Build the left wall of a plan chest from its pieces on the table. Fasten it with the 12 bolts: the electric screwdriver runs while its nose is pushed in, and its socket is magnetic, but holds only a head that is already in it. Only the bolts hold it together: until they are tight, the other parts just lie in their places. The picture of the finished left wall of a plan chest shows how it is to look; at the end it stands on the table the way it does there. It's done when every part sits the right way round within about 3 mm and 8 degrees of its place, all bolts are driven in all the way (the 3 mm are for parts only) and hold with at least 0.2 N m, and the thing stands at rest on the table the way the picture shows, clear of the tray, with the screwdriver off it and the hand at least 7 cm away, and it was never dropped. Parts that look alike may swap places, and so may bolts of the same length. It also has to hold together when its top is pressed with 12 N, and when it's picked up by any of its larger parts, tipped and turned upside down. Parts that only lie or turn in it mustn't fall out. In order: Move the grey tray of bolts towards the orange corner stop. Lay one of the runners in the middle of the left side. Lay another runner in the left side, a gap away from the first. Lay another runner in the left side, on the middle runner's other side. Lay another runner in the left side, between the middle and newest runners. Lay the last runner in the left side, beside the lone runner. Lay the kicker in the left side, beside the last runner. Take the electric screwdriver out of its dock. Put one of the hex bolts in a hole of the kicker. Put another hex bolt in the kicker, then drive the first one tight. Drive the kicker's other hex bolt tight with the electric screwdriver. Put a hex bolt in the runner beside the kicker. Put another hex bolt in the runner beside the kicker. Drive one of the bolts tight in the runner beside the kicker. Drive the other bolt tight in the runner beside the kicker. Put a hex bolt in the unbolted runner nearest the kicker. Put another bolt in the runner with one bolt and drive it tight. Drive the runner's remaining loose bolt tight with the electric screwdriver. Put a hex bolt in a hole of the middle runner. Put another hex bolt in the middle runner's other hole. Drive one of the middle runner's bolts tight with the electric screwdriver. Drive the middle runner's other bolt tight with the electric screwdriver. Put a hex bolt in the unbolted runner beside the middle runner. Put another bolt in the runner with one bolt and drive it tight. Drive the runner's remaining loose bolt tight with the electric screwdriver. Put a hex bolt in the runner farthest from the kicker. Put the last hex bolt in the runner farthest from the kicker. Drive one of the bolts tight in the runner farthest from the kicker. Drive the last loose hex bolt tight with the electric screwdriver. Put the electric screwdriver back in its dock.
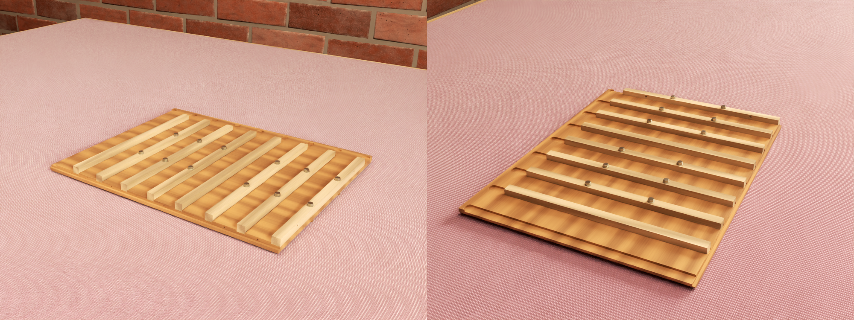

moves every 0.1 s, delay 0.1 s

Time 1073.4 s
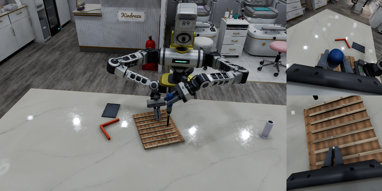C534 R525726516513584447403499475006e453657567 L530667484416553487484499599034e639650526

hold
hold
hold
hold
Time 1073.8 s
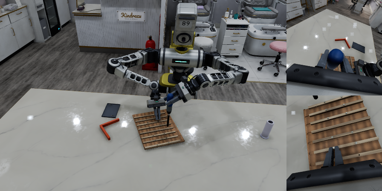C534 R525726516513584447403499475006e453657567 L530667484416553487484499599034e639650526

hold
hold
hold
hold
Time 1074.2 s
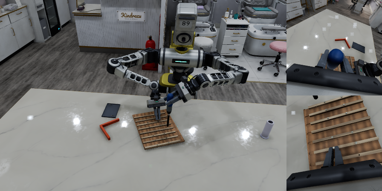C534 R525726516513584447403499475006e453657567 L530667484416553487484499599034e639650526

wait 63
R500501500502500500500
R500501499503500499500
hold
R500500500501500500514
